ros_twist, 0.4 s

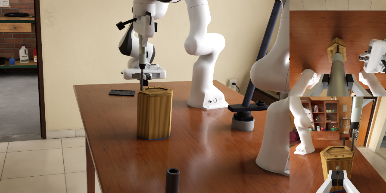R 426 -133 221, 0 100 0, 100 0 0, 2. L 489 2 399, 1 0 -100, 0 -100 0, 31. Camera 859 1435 626, -25 -92 -29, -97 25 3

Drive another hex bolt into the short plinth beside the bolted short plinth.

right_twist: {linear: {x: 0.000, y: 0.000, z: 0.000}, angular: {x: 0.00, y: 0.00, z: 0.00}}
right_gripper: {position: 0.003}
left_twist: {linear: {x: -0.008, y: -0.007, z: 0.078}, angular: {x: 0.00, y: 0.00, z: 0.00}}
left_gripper: {position: 0.022}
